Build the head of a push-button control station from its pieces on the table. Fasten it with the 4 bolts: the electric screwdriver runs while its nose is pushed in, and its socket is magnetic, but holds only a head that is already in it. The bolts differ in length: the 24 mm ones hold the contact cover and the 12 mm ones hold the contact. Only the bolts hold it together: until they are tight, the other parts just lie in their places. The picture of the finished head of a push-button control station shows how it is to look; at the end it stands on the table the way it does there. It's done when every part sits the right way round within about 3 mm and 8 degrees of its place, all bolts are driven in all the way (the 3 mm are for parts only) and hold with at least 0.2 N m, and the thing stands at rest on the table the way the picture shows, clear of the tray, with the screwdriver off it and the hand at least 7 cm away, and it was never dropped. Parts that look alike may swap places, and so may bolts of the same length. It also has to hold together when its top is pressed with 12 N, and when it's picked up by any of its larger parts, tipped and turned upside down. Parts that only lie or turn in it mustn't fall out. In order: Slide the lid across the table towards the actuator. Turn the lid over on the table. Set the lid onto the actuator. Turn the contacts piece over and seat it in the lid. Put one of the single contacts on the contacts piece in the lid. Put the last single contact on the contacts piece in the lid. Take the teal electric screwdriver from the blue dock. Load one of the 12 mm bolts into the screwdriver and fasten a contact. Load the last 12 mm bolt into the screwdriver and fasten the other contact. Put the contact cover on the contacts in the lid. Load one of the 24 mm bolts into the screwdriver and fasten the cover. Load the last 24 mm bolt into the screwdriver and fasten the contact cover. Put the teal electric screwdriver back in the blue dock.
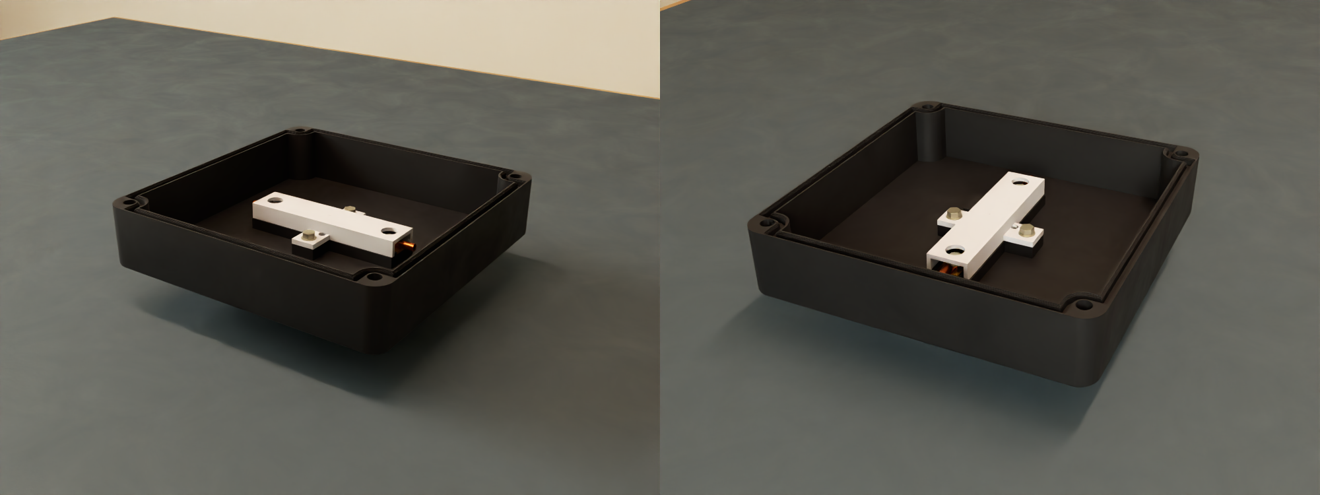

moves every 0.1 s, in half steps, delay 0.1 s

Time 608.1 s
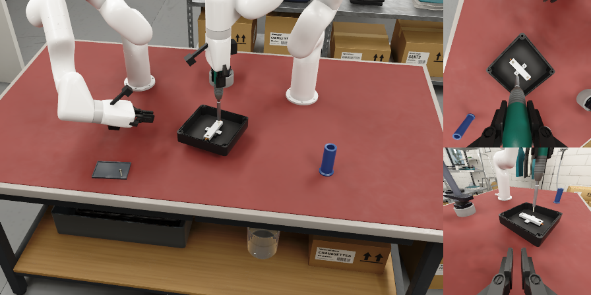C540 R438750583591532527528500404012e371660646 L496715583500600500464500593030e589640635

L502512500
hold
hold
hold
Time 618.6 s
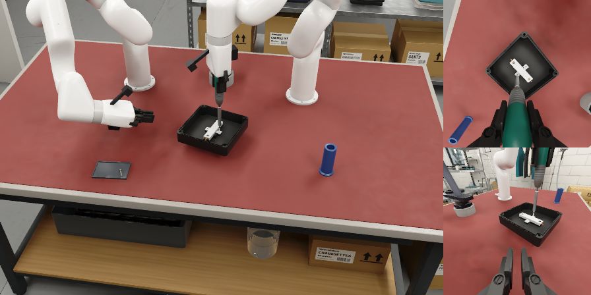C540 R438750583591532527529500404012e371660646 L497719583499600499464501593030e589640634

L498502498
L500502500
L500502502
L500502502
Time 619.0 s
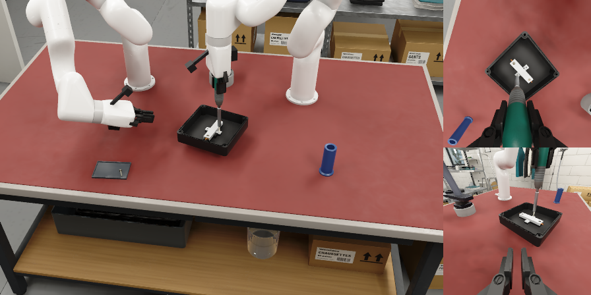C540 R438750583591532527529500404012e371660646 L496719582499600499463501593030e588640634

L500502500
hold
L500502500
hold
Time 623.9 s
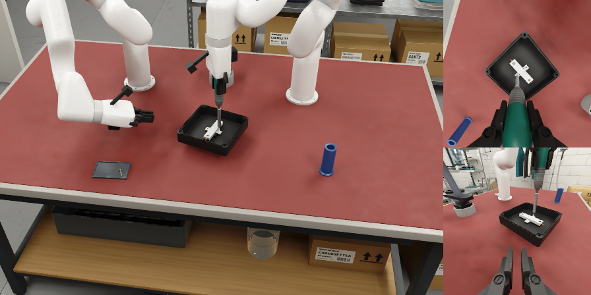C540 R438750583591532527529500404012e371660646 L496720583499600499463501593030e589640634

hold
L496500502
L496500502
hold
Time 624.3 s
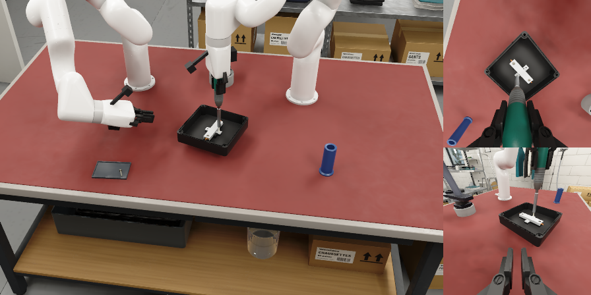C540 R438750583591532527529500404012e371660646 L496720583500600499463501593030e588639635

hold
L502498498500500502500
L504500498
hold
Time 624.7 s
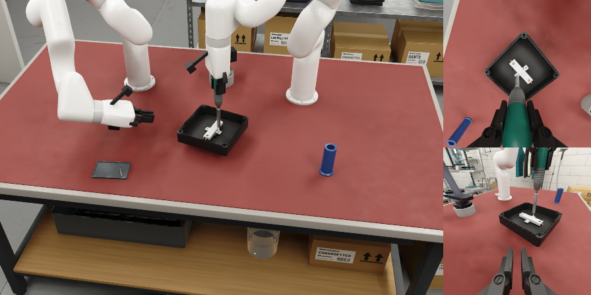C540 R438750583591532527529500404012e371660646 L496721583499600499463501593030e588639635

hold
hold
hold
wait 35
L502502498
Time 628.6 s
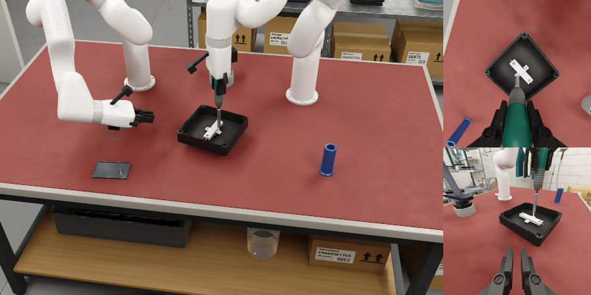C540 R438750583591532527529500404012e371660646 L496721583499600499463501593030e589640634

L502506498
L502508500
L500508500
L500506500
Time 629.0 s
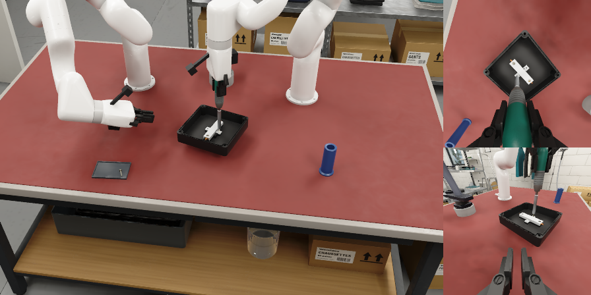C540 R438750583591532527529500404012e371660646 L496722583499600499464501593030e589640634

L500506500
L500504500
L500502500
L500502500
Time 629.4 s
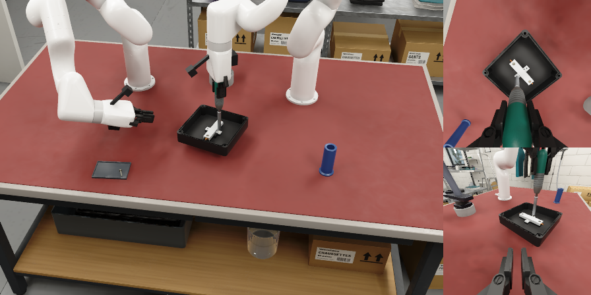C540 R438750583591532527529500404012e371660646 L496724583499600499463501593030e588640634

hold
hold
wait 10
L500500500
L500504500
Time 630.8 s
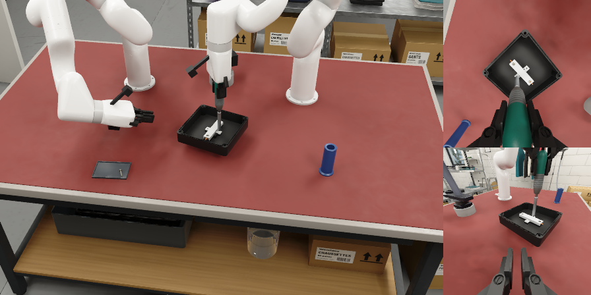C540 R438750583591532527529500404012e371660646 L496724583499600499463501593030e588640634

L500510500
L500512500
L500512500
L502510500
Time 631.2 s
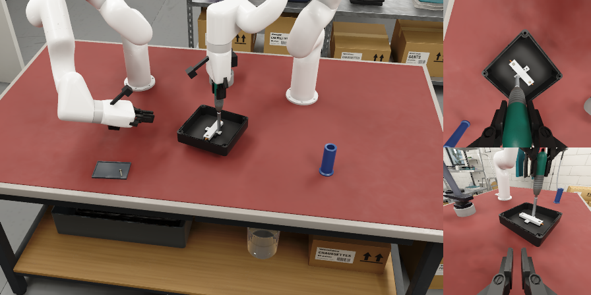C540 R438750583591532527529500404012e371660646 L496725583499600499463501593030e587639634

L502510500
hold
L502510500
hold
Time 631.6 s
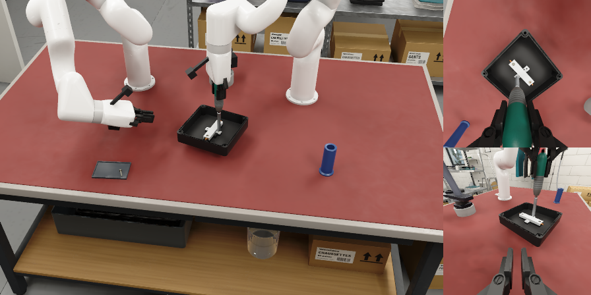C540 R438750583591532527529500404012e371660646 L496725583499600499463500593030e587639634

L502512500
hold
hold
hold
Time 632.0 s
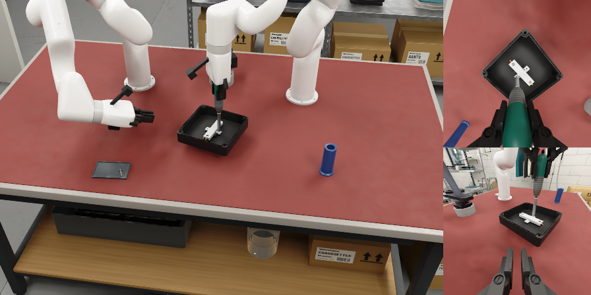C540 R438750583591532527529500404012e371660646 L496726582499600499463500593030e587639634

hold
L502510500
L502512500
hold
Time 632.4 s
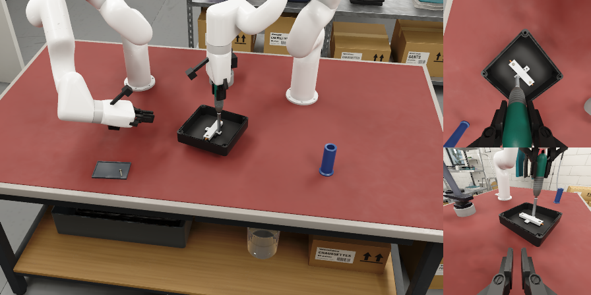C540 R438750583591532527529500404012e371660646 L496726582499600499463500593030e587639634

hold
hold
hold
hold
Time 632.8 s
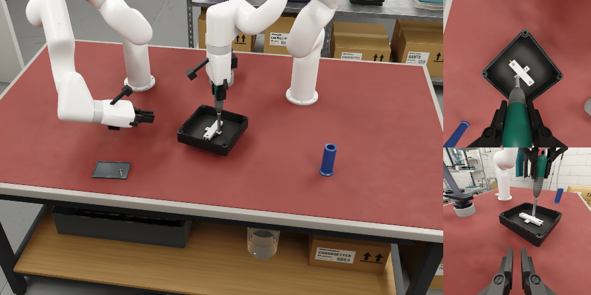C540 R438750583591532527529500404012e371660646 L496726582499600499463500593030e587639634

L502510500
L502512500
hold
hold
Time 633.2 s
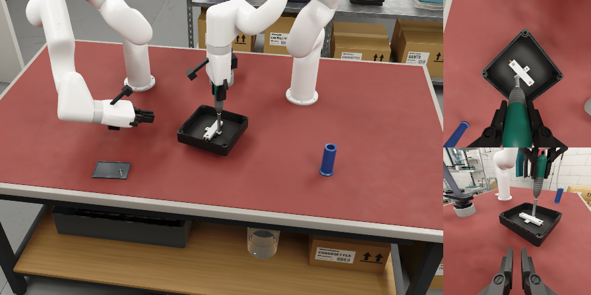C540 R438750583591532527529500404012e371660646 L496726582499600499463500593030e587639634

hold
hold
hold
L502510500
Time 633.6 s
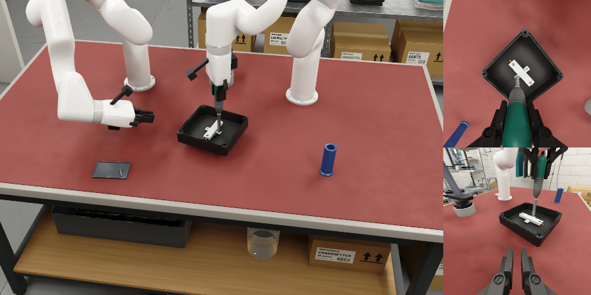C540 R438750583591532527529500404012e371660646 L496726582499600499463500593030e586639634

L502512500
hold
hold
hold
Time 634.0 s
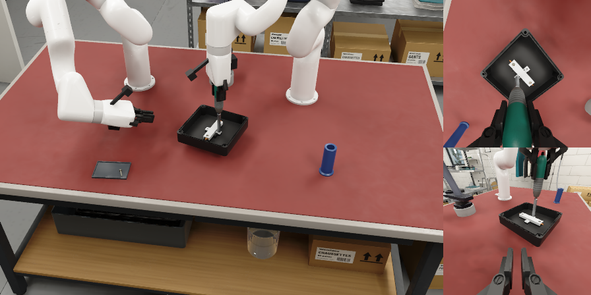C540 R438750583591532527529500404012e371660646 L496727582499600499463500593030e586639634

hold
hold
L502510500
hold
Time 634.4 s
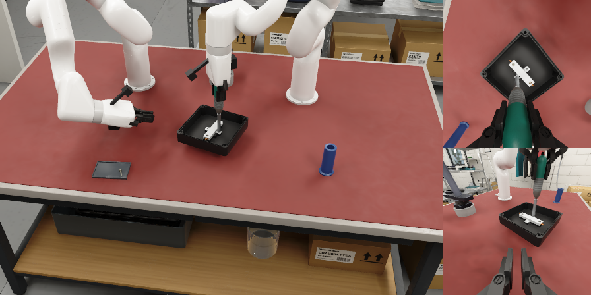C540 R438750583591532527529500404012e371660646 L496727582499600499463500593030e586639634

L502510500
L502512500
hold
hold
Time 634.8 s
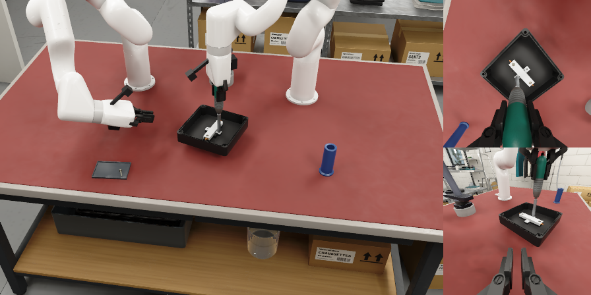C540 R438750583591532527529500404012e371660646 L496727582499600499463500593030e586639634

hold
hold
hold
hold
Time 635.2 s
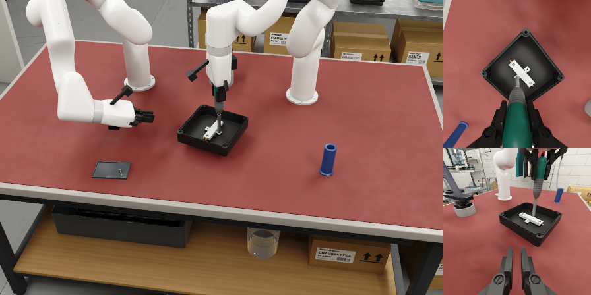C540 R438750583591532527529500404012e371660646 L496727582499600499462500593030e586639634

hold
hold
hold
hold
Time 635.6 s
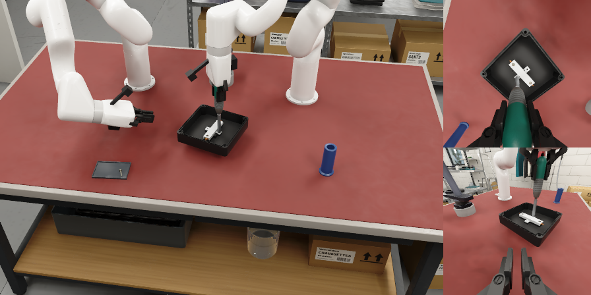C540 R438750583591532527529500404012e371660646 L496727582499600499463500593030e586639634

hold
hold
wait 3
Le563550400
hold
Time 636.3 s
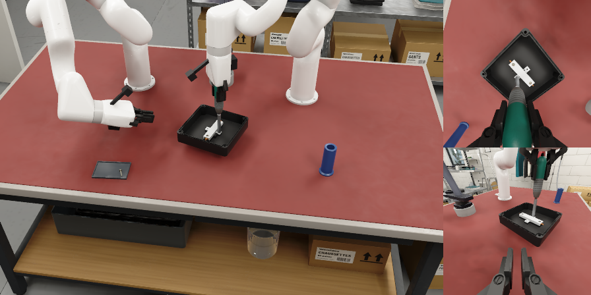C540 R438750583591532527529500404012e371660646 L496727583499600498464501593030e586639634

L504518496
hold
L500506504
L502502502
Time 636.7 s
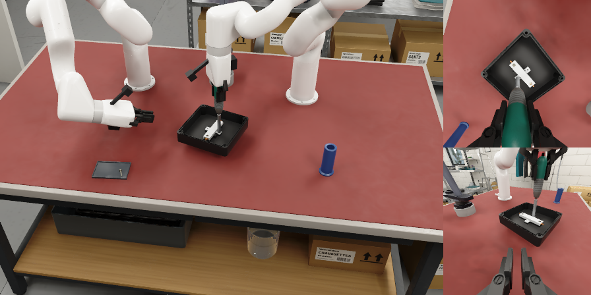C540 R438750583591532527529500404012e371660646 L496727582499600498463501593030e594645622

L502494502
L502486502
L502480502500500500500
L500474502
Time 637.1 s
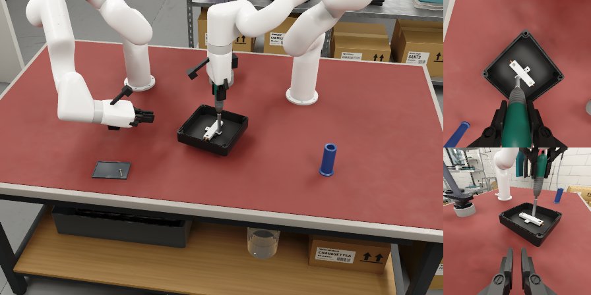C540 R438750583591532527529500404012e371660646 L496725582498600498463501593030e595645622

L500486500
hold
L500498500
hold
hold
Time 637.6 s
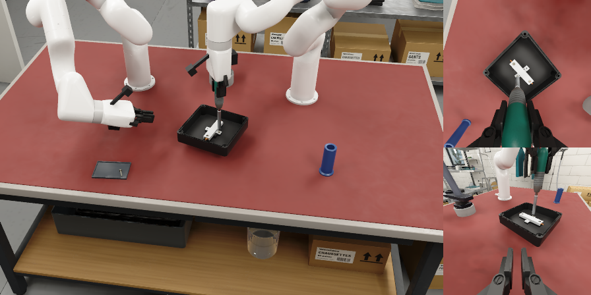C540 R438750583591532527529500404012e371660646 L496723583499600499463501593030e595645622

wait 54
R500500498500500500504
R500502496497500506500
R497502494489500513500
R495504488478496526497
R490510483467494537500
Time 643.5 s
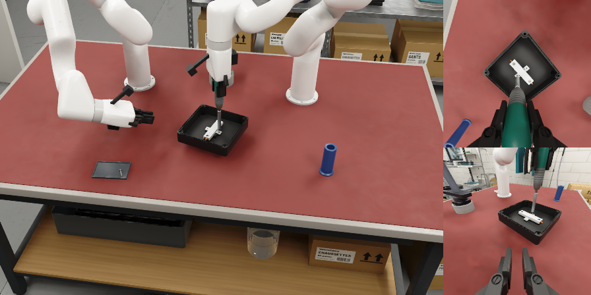C540 R437750582589537526529498404016e372658647 L496723583499600499463501593030e595645622

R487510471454488548500
R478514462447482555500
R475514450441474554500
R471516444441464552500
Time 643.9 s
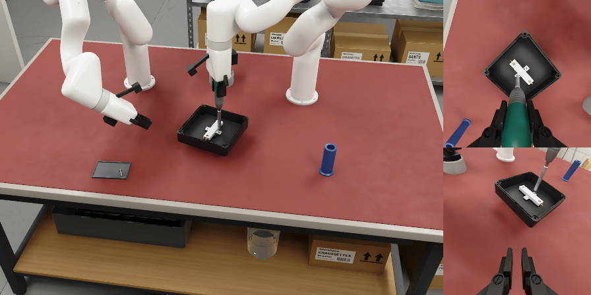C540 R434753576570570516540480411013e387647652 L496723583499600499463501593030e595645622

R468516437444454549500
R465514431446446547500
R463516427452438545500
R465516423458432544500
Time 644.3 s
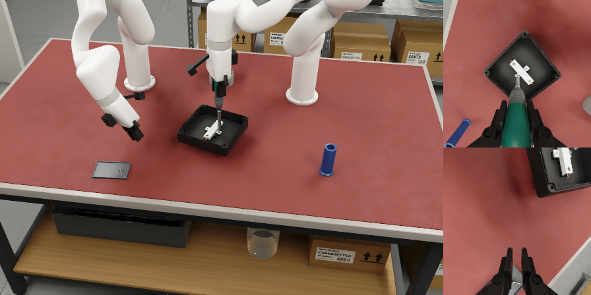C540 R427756563538592498575468442013e395643653 L496723583499600499463501593030e595645622

R467520425466434541500
R467522429471436539500
R473522442479448534500
R480518456484460526500
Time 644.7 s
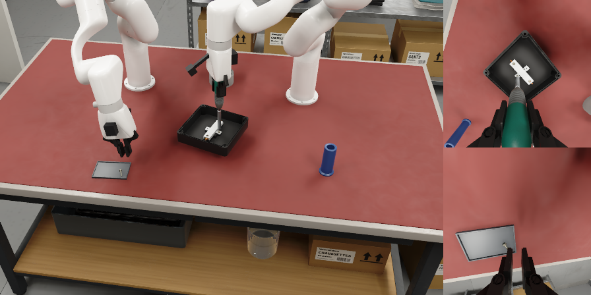C540 R420760547513598486599485493013e394648644 L496723583499600499463501593030e595645622

R485516473490476517500
R489512487495488509500
R497506494
hold
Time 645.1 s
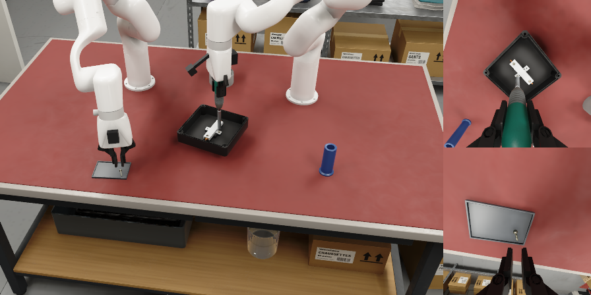C540 R417763540504598480599499514013e394650640 L496723583499600499463501593030e595645622

hold
hold
hold
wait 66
R500506500
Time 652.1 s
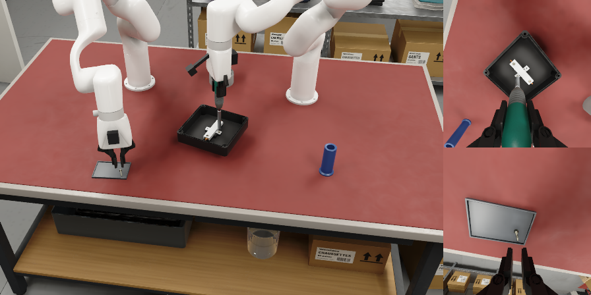C540 R417763540504598479599499515013e394651639 L496723583499600499463501593030e595645622

R500514500500500502500
R500526500
R502534498
R500536500
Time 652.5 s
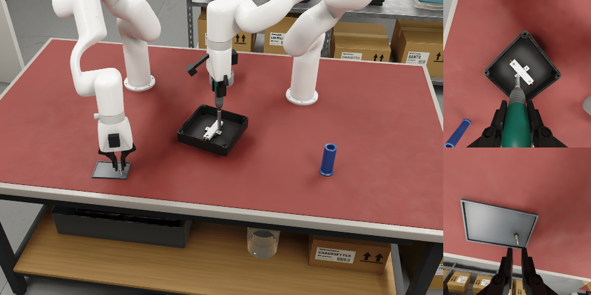C540 R417767540503598480599500515013e394652638 L496723583499600499463501593030e595645622

R500532500
R500520500
R500514500
R500506500
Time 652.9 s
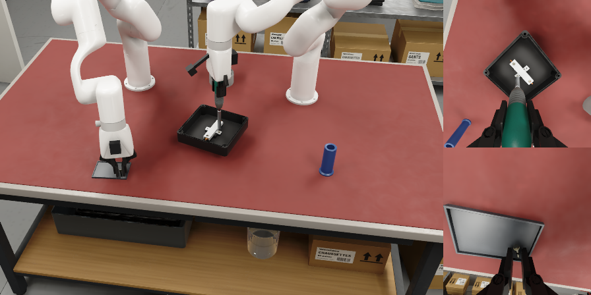C540 R417773540503598480599500515013e393655634 L496723583499600499463501593030e595645622

hold
R500506502500500500493
R500506502500500500493
R500506502500500500493
hold
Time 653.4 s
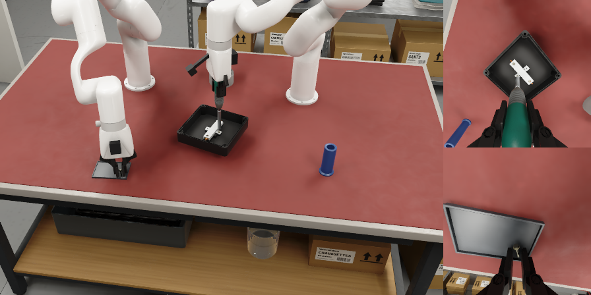C540 R417773539503598479599500515011e393655634 L496723583499600499463501593030e595645622

R496506502502502502493
hold
hold
R498504502500500500500
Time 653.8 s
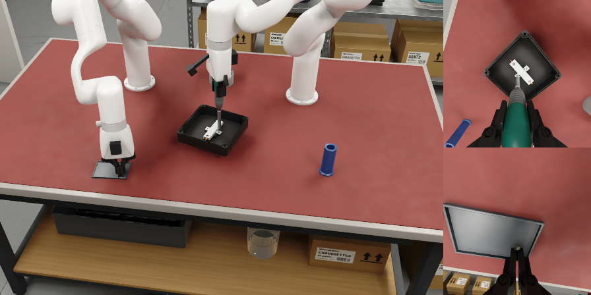C540 R417773539503598480599500514003e394655634 L496723583499600499463501593030e595645622

hold
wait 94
R498498502
R498490504 L500498500
R503476508500506498500 L500492500
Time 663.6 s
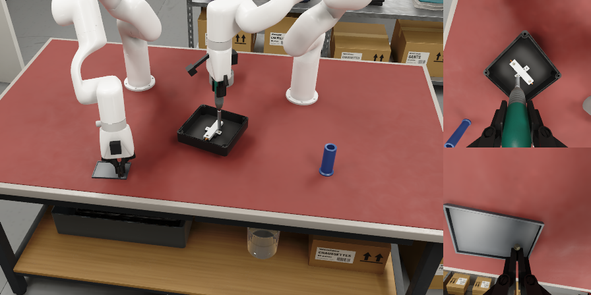C540 R417773540503598480599500514003e394655634 L496723583499600499463501593030e595645622

R507464511502514496500 L500484500
R514462525503524492500 L498472500
R520462540505534487500 L494462501500504500500
R531466555510548481500 L480452502500512500500
